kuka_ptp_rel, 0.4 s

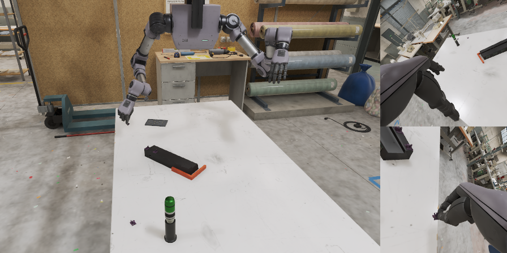R joints -38 23 115 -14 -62 43, 229 -439 123, -23 -18 -96, 88 -45 -12, 0, tips 15 40 124, 21 51 126, 5 44 69, -12 41 61, -27 38 55. L joints 26 36 123 55 -103 0, 500 331 460, 0 0 -100, -87 50 0, 96, tips 15 12 123, 26 -105 124, 5 -106 125, -16 -106 122, -40 -102 103. Torso joints 605. Base. Camera 1726 -278 831, -88 14 -45, 14 99 2

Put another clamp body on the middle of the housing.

R: PTP_REL {A1 6.06, A2 11.44, A3 -2.01, A4 28.04, A5 1.78, A6 -7.43}
L: PTP_REL {A1 -0.03, A2 0.07, A3 0.03, A4 0.05, A5 0.03, A6 0.03}
